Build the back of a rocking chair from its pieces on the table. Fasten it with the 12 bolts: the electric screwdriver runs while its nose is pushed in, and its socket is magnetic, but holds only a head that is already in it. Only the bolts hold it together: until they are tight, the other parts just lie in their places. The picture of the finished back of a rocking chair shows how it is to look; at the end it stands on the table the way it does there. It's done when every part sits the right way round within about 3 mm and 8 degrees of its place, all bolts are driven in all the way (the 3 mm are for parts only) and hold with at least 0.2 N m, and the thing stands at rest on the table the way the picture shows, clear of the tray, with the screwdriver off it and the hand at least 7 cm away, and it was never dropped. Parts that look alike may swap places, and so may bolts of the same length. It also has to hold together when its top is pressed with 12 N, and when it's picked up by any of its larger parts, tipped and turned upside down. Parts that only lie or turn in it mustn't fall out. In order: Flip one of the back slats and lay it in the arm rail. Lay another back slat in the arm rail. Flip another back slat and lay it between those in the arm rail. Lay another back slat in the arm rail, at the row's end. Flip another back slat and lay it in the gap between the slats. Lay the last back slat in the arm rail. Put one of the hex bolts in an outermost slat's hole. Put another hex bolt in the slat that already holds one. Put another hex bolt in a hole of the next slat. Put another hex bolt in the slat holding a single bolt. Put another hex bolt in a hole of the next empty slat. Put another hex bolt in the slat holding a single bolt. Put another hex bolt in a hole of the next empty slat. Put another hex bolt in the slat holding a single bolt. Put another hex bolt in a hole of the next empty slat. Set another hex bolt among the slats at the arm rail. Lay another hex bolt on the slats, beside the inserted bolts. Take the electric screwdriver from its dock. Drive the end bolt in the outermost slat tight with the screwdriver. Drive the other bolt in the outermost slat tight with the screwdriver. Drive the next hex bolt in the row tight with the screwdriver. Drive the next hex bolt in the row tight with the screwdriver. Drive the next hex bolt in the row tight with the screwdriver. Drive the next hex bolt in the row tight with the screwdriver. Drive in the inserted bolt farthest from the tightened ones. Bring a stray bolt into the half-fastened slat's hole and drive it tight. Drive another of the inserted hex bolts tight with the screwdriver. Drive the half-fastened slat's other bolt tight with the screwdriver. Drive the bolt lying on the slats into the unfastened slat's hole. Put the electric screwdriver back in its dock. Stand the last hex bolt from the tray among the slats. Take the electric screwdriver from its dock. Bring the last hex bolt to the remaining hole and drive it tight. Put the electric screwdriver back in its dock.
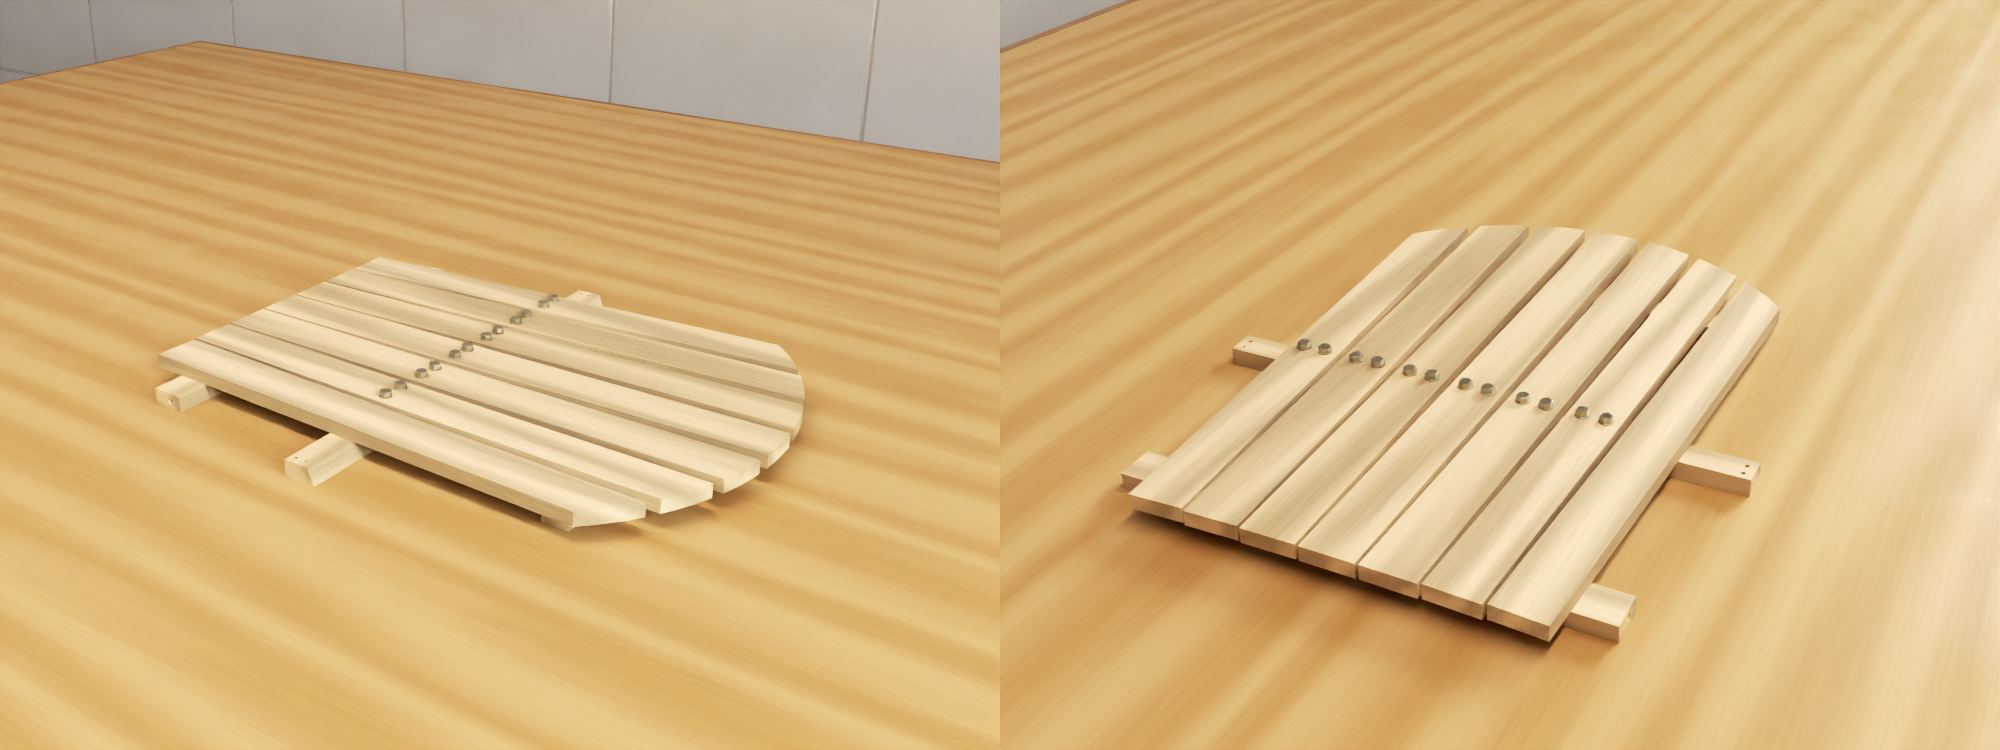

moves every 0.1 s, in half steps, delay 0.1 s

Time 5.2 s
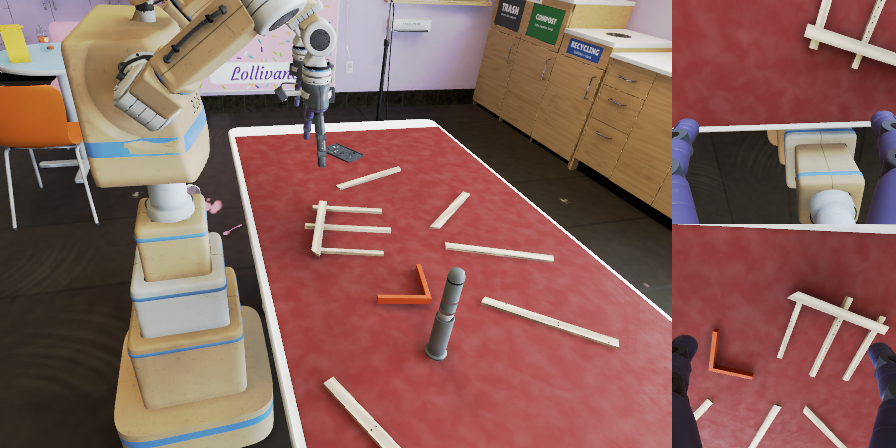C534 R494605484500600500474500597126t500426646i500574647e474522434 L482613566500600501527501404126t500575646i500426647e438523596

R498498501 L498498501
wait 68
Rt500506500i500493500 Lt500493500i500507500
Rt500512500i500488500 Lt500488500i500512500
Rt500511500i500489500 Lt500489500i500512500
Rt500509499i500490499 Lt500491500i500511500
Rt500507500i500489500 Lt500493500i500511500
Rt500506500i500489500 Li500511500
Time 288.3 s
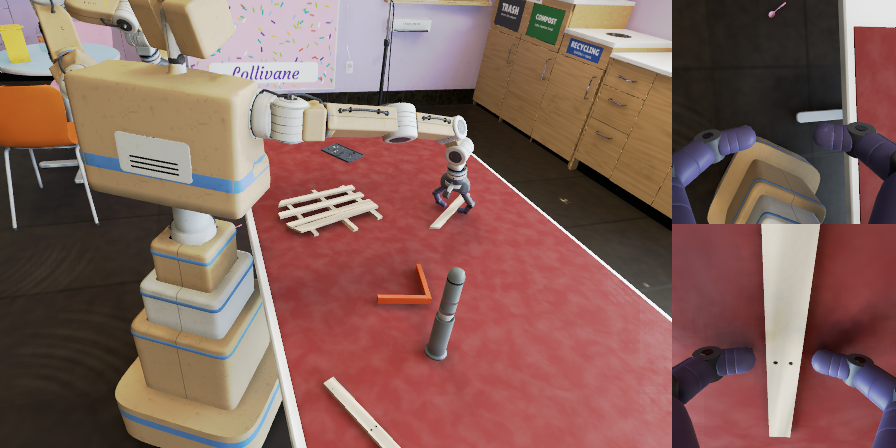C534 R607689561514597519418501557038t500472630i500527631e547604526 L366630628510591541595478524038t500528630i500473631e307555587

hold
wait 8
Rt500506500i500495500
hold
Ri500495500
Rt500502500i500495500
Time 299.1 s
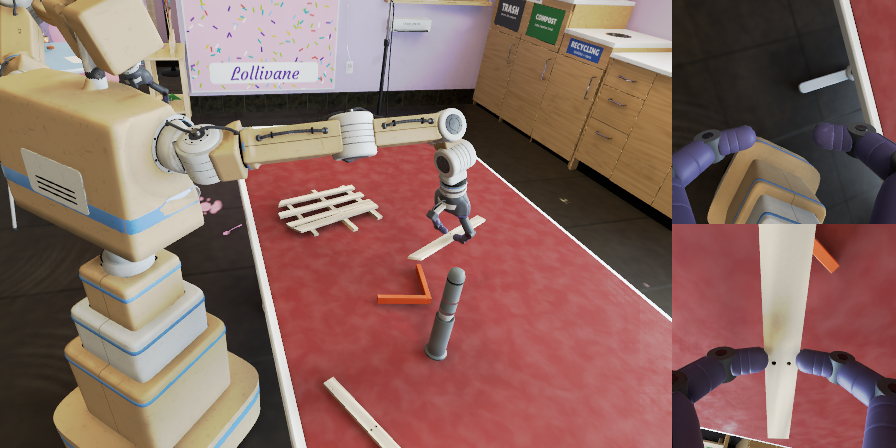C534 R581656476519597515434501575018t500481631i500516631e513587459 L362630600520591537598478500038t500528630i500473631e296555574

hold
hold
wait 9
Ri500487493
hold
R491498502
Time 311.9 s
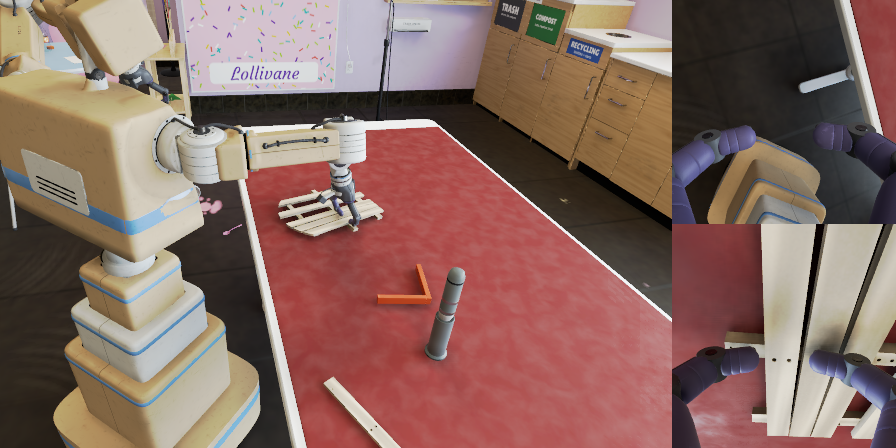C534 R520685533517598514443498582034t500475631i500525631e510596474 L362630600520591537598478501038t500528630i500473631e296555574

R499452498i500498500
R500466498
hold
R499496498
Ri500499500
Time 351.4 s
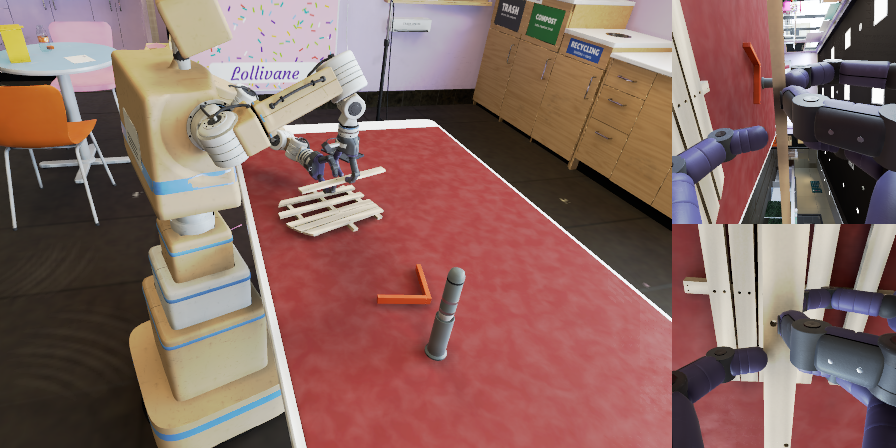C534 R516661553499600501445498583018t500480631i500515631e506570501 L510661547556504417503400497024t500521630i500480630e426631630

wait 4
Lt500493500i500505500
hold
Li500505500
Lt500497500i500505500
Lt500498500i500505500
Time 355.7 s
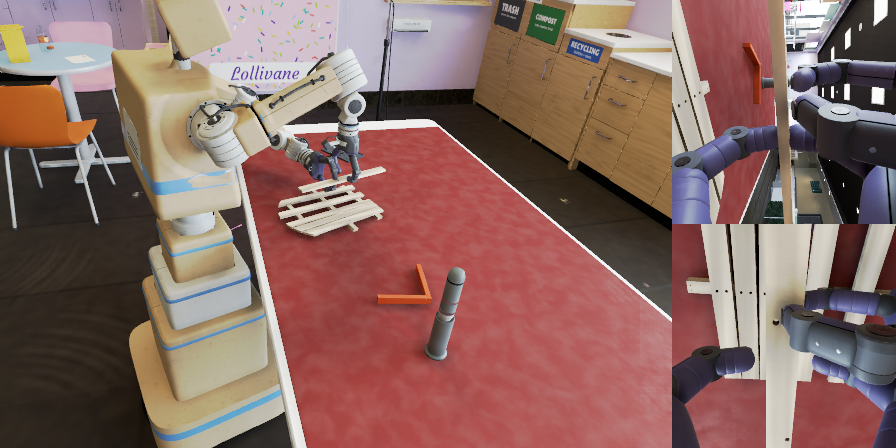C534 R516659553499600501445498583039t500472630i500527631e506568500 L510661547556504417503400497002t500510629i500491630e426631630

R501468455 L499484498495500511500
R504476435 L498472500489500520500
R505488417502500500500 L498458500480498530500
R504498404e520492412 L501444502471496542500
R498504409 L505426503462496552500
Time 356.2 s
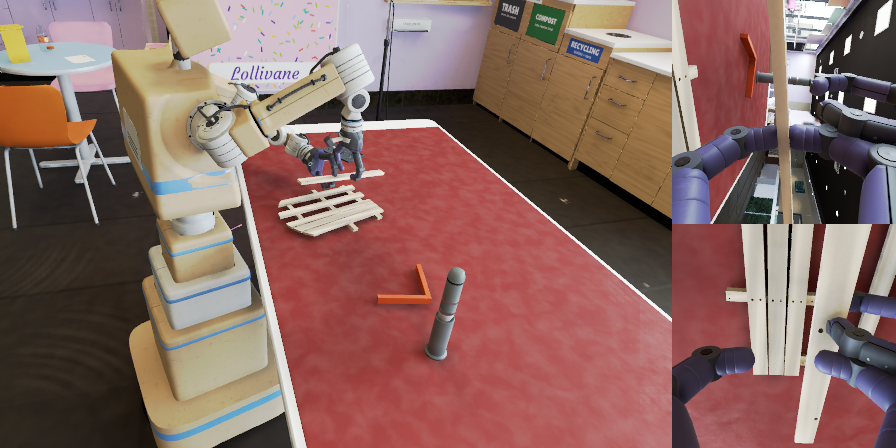C534 R518652540499600503446497584038t500472630i500527630e509563486 L509656546556506417517402505002t500509629i500491630e425629632

R501500424500498500500 L496422499457498565500e499472518
R501500447 L496422501453498573500
R501500465 L498426501447496577500
R498498485 L498438500445496579500
R497496497500500500500 L496452499447498577500
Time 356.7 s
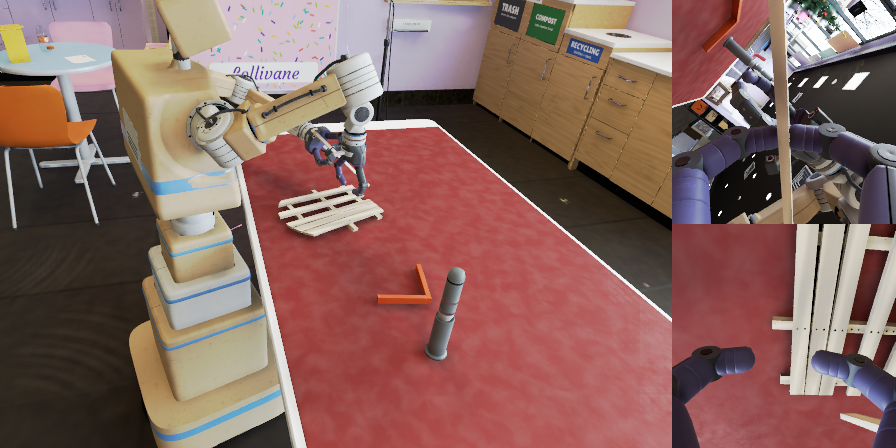C534 R519653522499600504445496583038t500472630i500527631e512563469 L510637547556505417566437541002t500509629i500491630e424623637

L496468499447498577500
L498484500447496579500e499512496
L498502500445496579500
L498518500445496579500
L496534499447496577500
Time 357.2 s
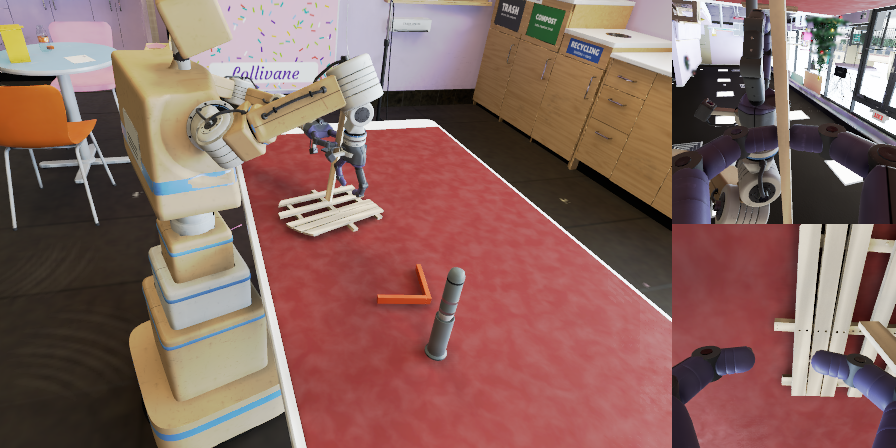C534 R518653522498600504445496583038t500472630i500527631e512563468 L510631547556505417581519555002t500510629i500491630e423627636

L496548499447496577500
L498564501447496579500
L500572502450498576500
L498572500454498567500
R493498504 L496566499461496558500
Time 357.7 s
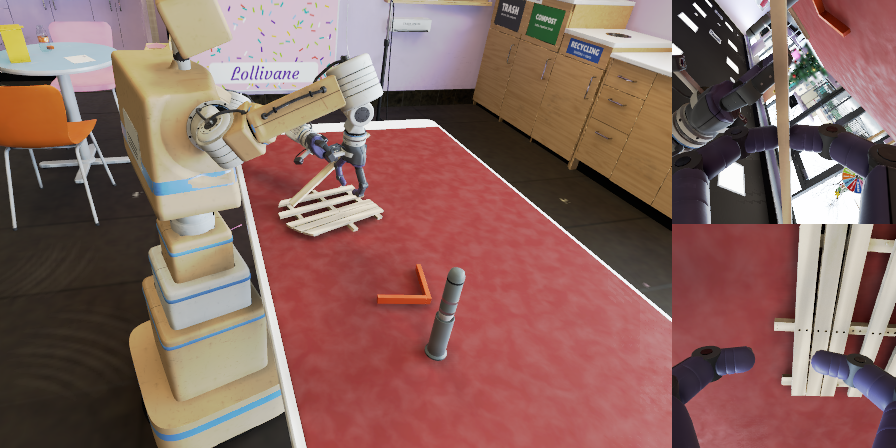C534 R518653522498600504445496583038t500472630i500527631e512563468 L511646547555504417539587530002t500510629i500491630e420639630

R480496524 L496550501470496544500
R466496545 L496540501479498534500
R454496560e492494564 L498528501483498525500
R450496568 L498518501489498518500
R453494564 L498506501
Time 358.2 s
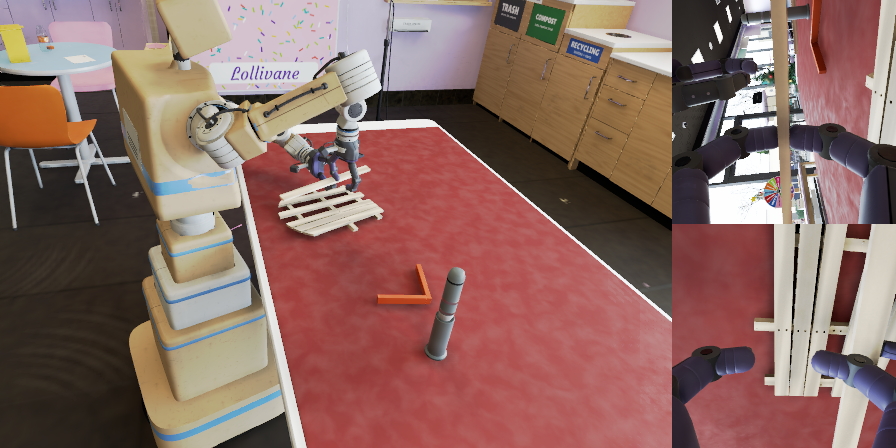C534 R513653530499600503445496583038t500472630i500527631e511562476 L510660547556504417501600505002t500510629i500491630e417646624

R461494554 L498500500500500502500
R471494540
R481496526
R491496512
L496498499
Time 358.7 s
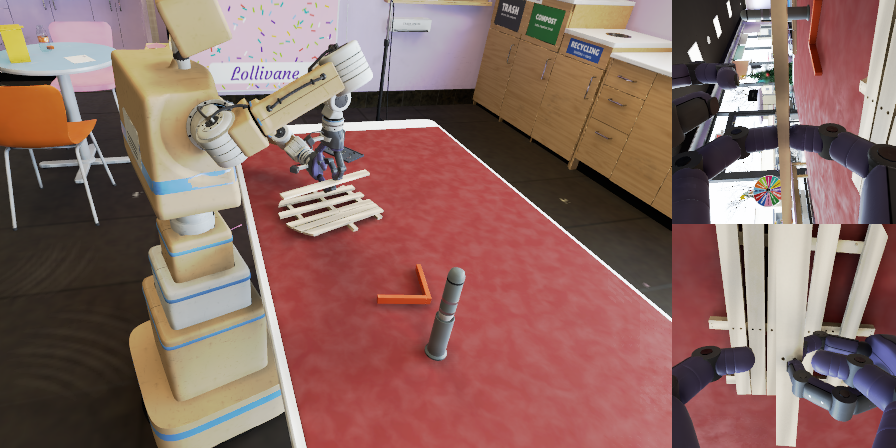C534 R504652543499600503445497583038t500472630i500527631e508562489 L510661547556504417497600503002t500510629i500491630e417646623

hold
hold
hold
hold
hold
hold
Li500516489
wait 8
R496500499
R497512497503498503500
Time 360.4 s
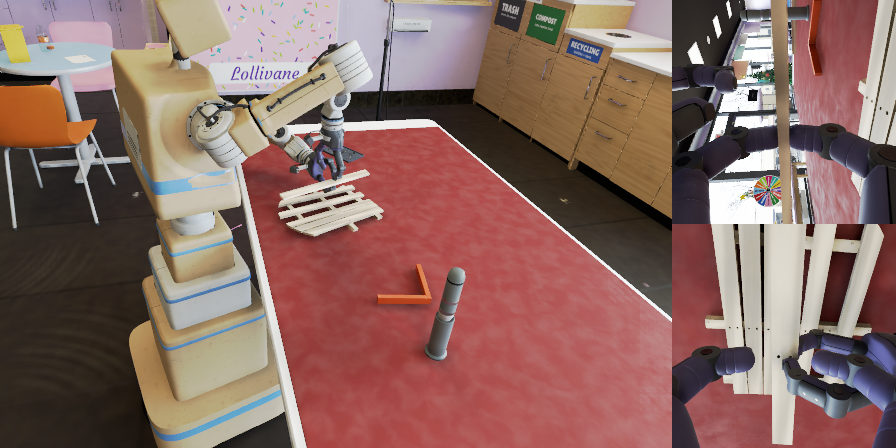C534 R504652543498600504445496583038t500472630i500527631e508562489 L510661547556504417497600503002t500510629i500491630e417646623

R497524497509496506500
R497528495507496506500
R497524497503498503500
R496520499 L498496500
R496520501e502510507
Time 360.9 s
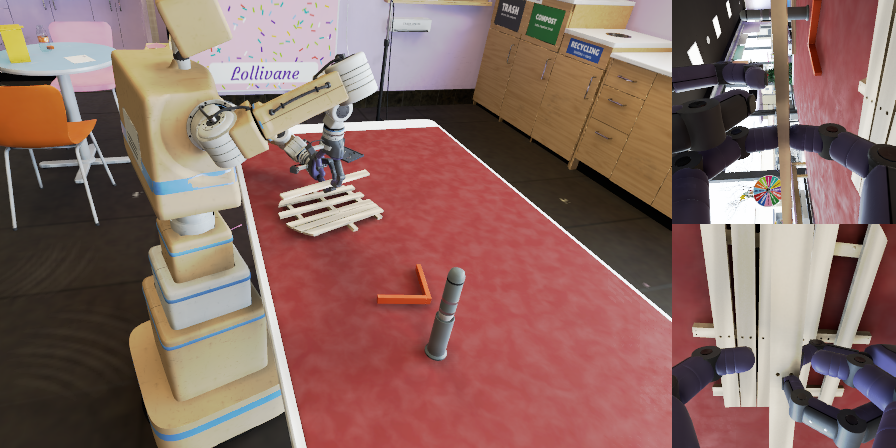C534 R504658543495600507443491582038t500472630i500527631e511566487 L510661547556504417497600503002t500510629i500491630e417646623

hold
R498502500
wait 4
Lt500492496
hold
hold
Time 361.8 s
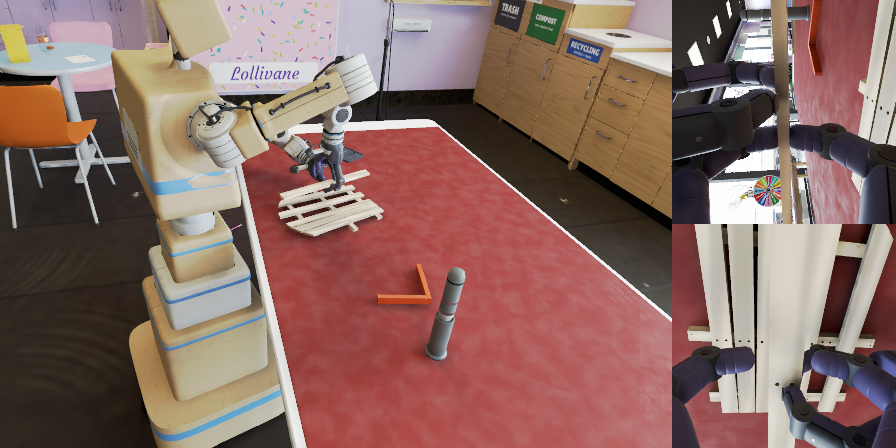C534 R503661543495600508443491582038t500472630i500527631e511567488 L510661547556504417497600503002t500510629i500491630e417646623

hold
Lt500491495
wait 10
R498498501
hold
hold
hold
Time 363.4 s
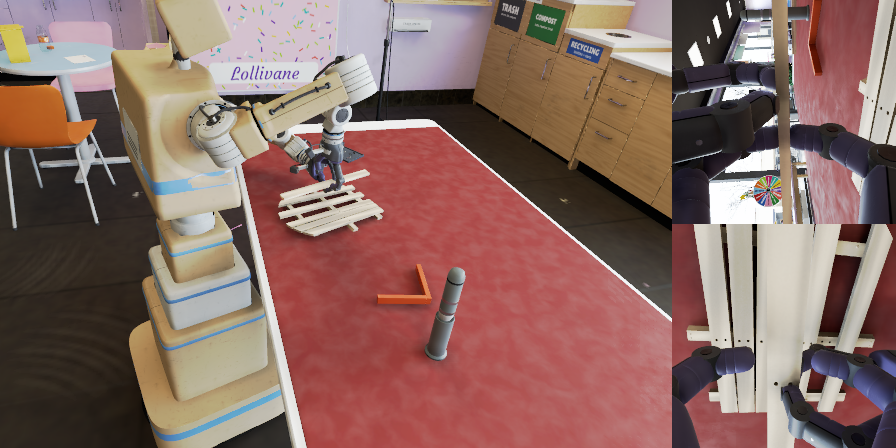C534 R503661543495600508443491582038t500472630i500527631e511567488 L510661547556504417497600503002t500510630i500492630e417646623

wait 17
Rt500505500i500495500
hold
Ri500495500
Rt500503500i500495500
Ri500495500
Rt500503499i500495500
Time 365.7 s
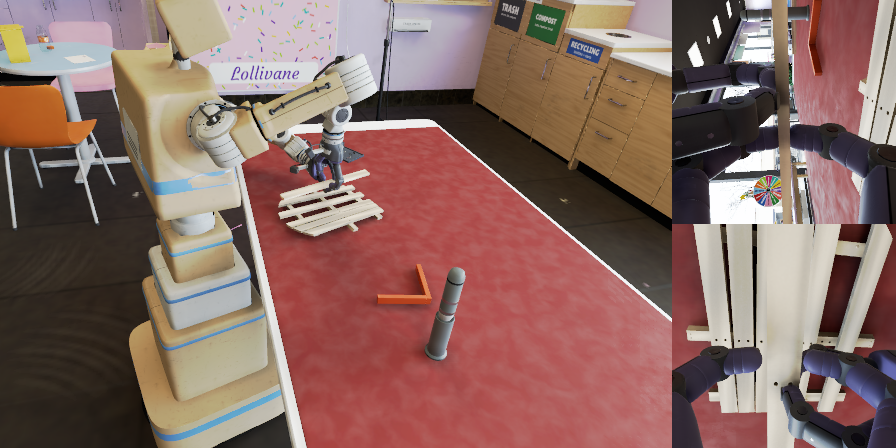C534 R503661543495600508443491582027t500477631i500520631e511567488 L510661547556504417497600503002t500510630i500492630e417646623

Rt500503499i500495500
Rt500504500i500495500
Ri500500499
Rt500501500i500501499
Rt500501498i500495497
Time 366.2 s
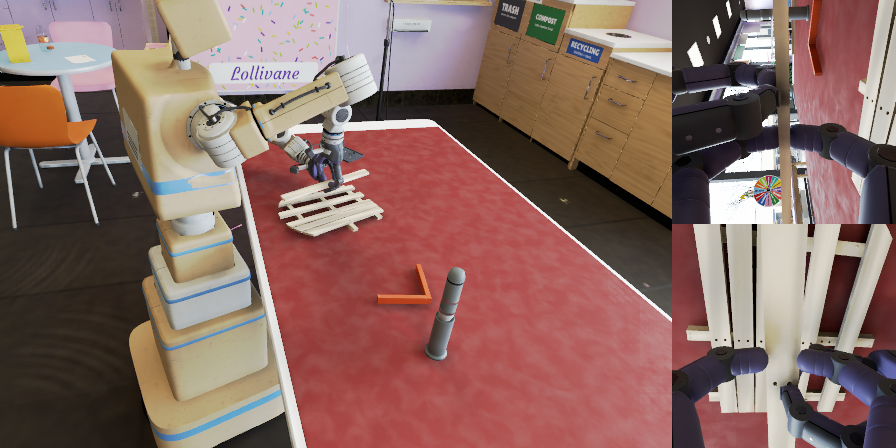C534 R503661543495600508443491582019t500481631i500517631e511567488 L510661547556504417497600503002t500510630i500492630e417646623

Rt500503497i500490496
Rt500506496i500486493
Ri500487494
Rt500508497i500487494
hold
Rt500508496
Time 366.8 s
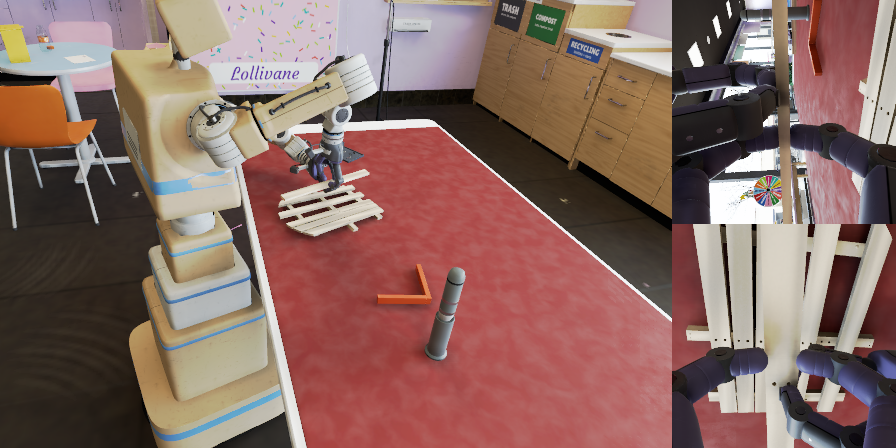C534 R503661543495600508443491582019t500481630i500516631e511567488 L510661547556504417497600503002t500510630i500492630e417646623

Ri500486493
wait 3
Lt500492495i500514491
Lt500496498i500507496
Lt500501500i500499500
Lt500503500i500497500
Lt500505500i500495500
Lt500508501i500492500
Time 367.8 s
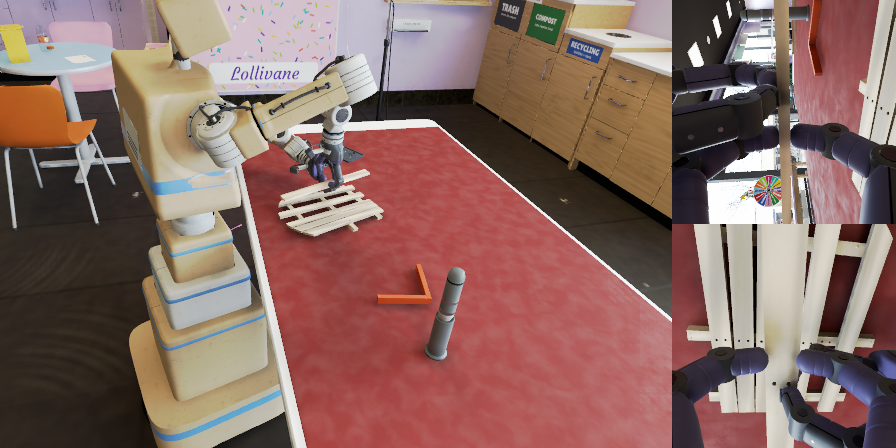C534 R503661543495600507443491582019t500481630i500516631e511567488 L510661547556504417497600503006t500512630i500490631e417646623

Lt500506500
Lt500503500i500496500
Lt500500499
hold
Lt500499500
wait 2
L488496514
L475494535
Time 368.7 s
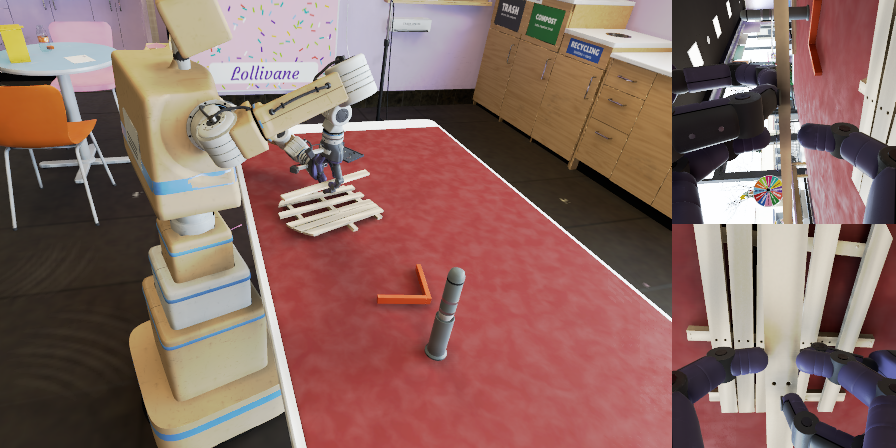C534 R503661543495600508443491582019t500481630i500516631e511568488 L510661547556504417497600503018t500518630i500483631e417646623

L465496549e469492540
L465496549
L477496535
hold
L496496501
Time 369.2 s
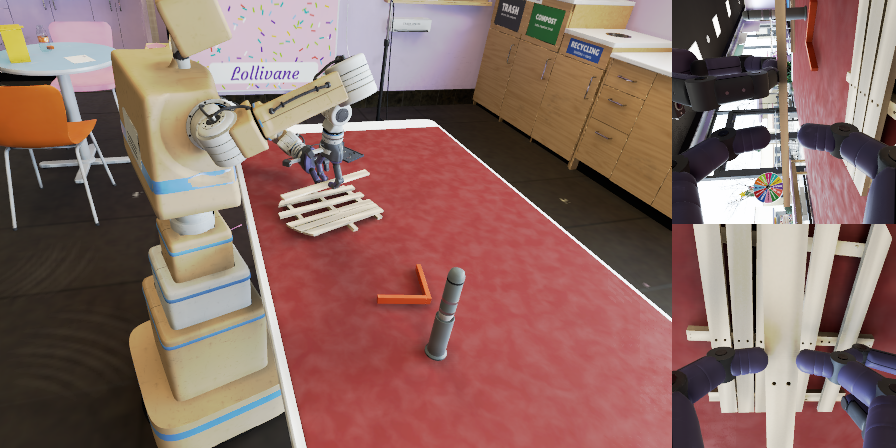C534 R503661543495600507443491582019t500481630i500516631e511567488 L503661558556505417497600504018t500517630i500483631e410645631

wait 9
Ri500486492
hold
hold
hold
hold
hold
hold
hold
hold
Rt500507496
hold
hold
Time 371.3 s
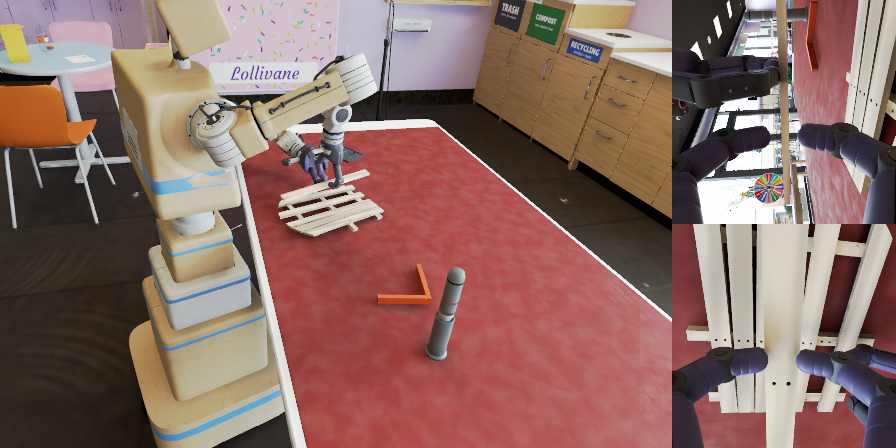C534 R503661543495600507443491582019t500481630i500516631e511567488 L503660558556504417497600503018t500517630i500483631e409645632

Rt500508496
hold
hold
hold
Ri500487493
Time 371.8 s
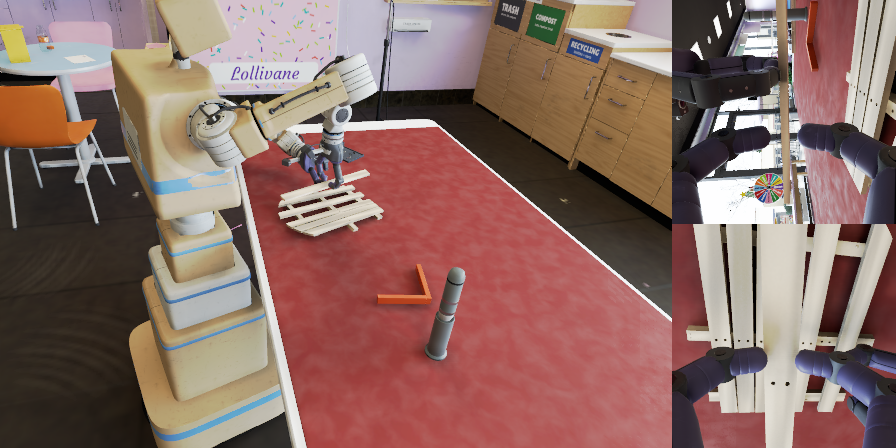C534 R503661543495600507443491582019t500480631i500515631e511567488 L503660558556504417497600503018t500517630i500483631e409645632

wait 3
R498502501 L495494505502500500500
R497510505498502500500 L490490516507496504500
R499526512496504499500 L479482534514492510500
R499542518495506497500 L464474551521488514500
R501556521493506494500 L452466568530484518500
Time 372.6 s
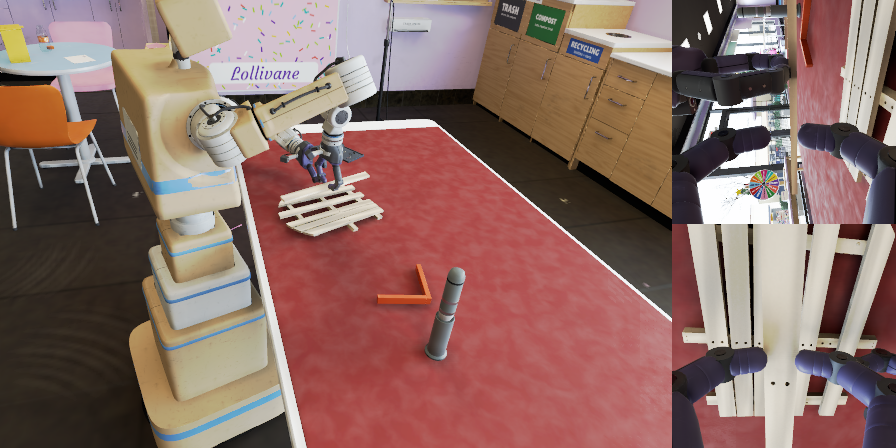C534 R503663544495600507444492582019t500480631i500515631e511569491 L502660561557509418495600507018t500517630i500483631e406643636

R501562521493506494500 L442460580535482523500
R500558516495506495500 L441458586537480524500
R500550508 L442456589539480526500
R500534502500502498500 L443456587539480526500
R499522498 L443460585539480526500e490400539
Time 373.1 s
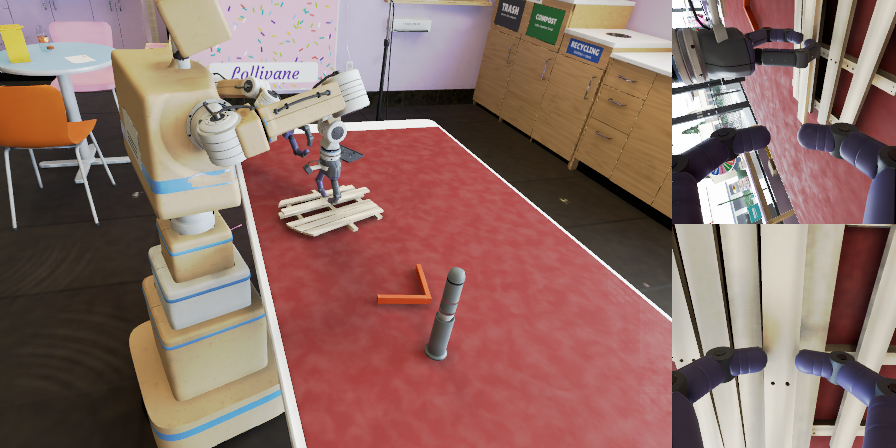C534 R504678549499600501448499586019t500480631i500515631e509580502 L489651582565542436474591532018t500517630i500483631e394626653

R499510498 L443460585539480526500
R499502498 L444460589539480526500
L444460591541480527500e503392513
Re497496505 L446460590540478529500e501380504
L444460589540478529500e500382494
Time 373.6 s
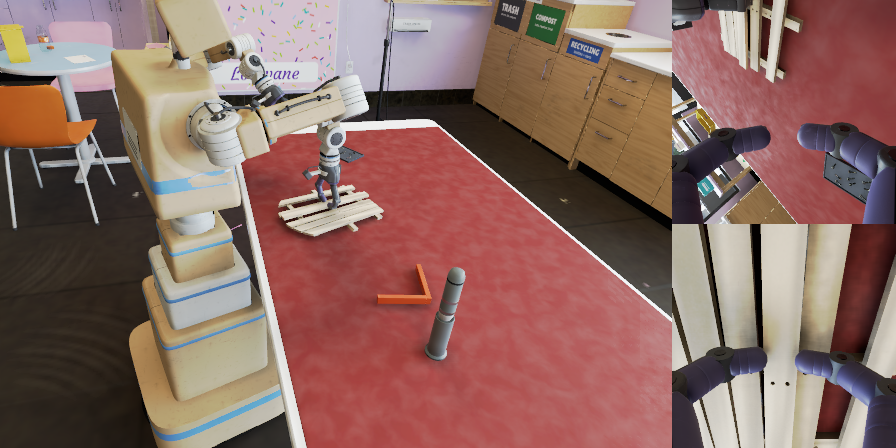C534 R504683550499600501449499586019t500480631i500515631e510583503 L472641609561574472446564554018t500517630i500483631e391601660

L441458588540478529500e495384486
L444466583536478528500e491392479
L455462573533482525500
L464470559528484519500
L473478543521488516500
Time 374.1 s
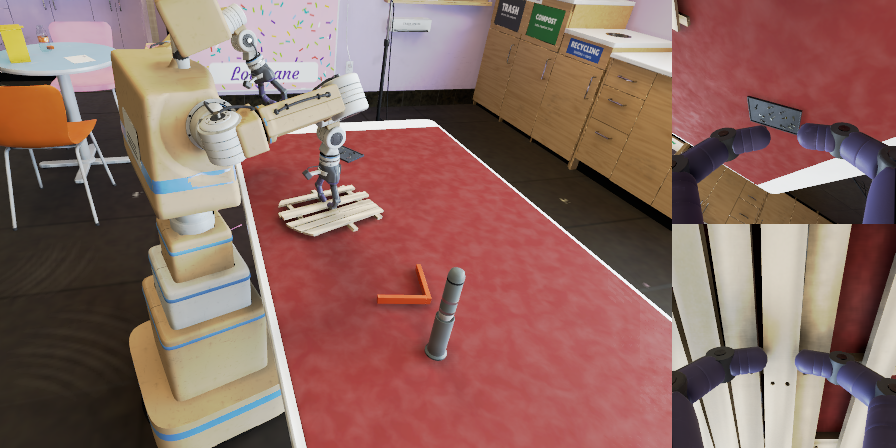C534 R504683550499600501449499586019t500480631i500515631e509582504 L458632632544589510424531557018t500517630i500483631e387573657

L484486523512494509500
L492492506
L496496499501498502500
hold
hold
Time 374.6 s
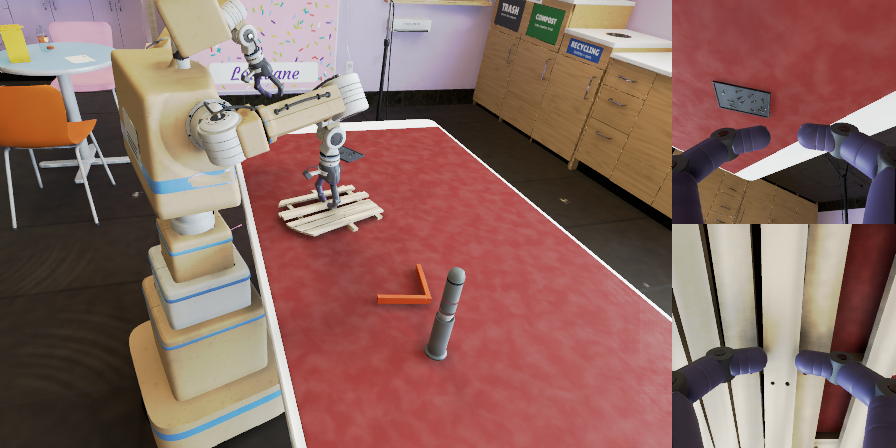C534 R504683550499600501449499586019t500480631i500515631e509582504 L454629639537590521419520556018t500517630i500483631e386564654

Ri500488493
hold
hold
hold
Rt500509495
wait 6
R499500498498500500500
R499508498496498499500
R499514496495498497500
R501508496
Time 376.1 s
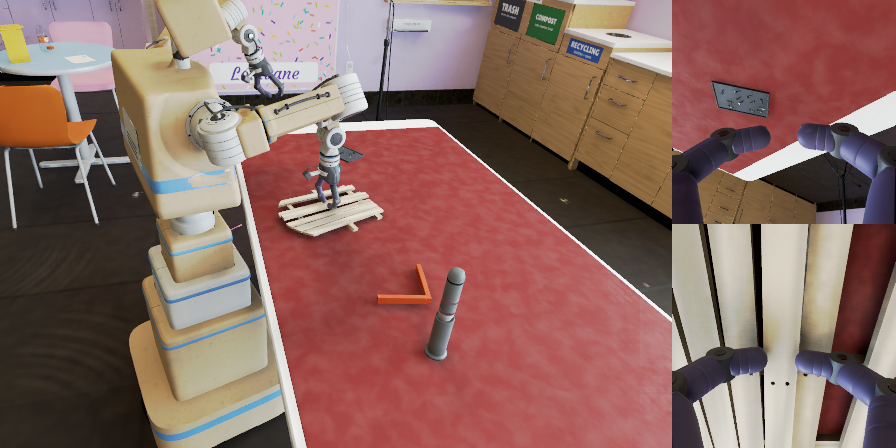C534 R504684550499600499448500585019t500480631i500515631e509582505 L454629639536591521419520555018t500517630i500483631e387564654

R500502498498500500500
R499498498
hold
Ri500488494
hold
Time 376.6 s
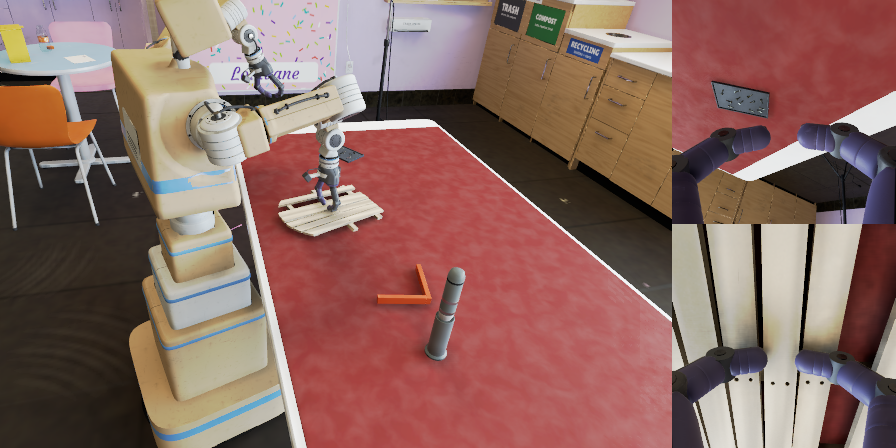C534 R504685549500600497448502585019t500480631i500515631e508583506 L454629639536591521419520555018t500517630i500483631e387564654

hold
hold
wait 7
R501496496
hold
hold
